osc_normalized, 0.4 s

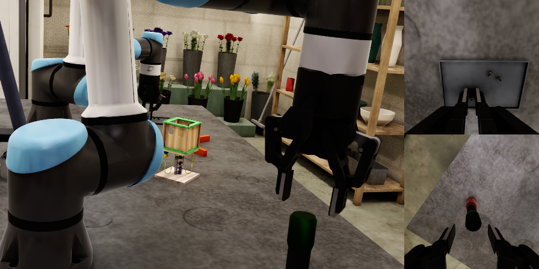R 370 -684 231, 0 0 -100, -64 77 0, 59. L 399 538 29, -1 0 -100, 99 -15 -1, 12. Camera 67 -1169 439, 30 92 -26, 95 -28 10

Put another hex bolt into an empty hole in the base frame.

[0.000, 0.000, 0.000, 0.000, 0.000, 0.000, -0.37, 0.004, 0.003, -0.008, 0.000, 0.000, 0.015, 1.00]
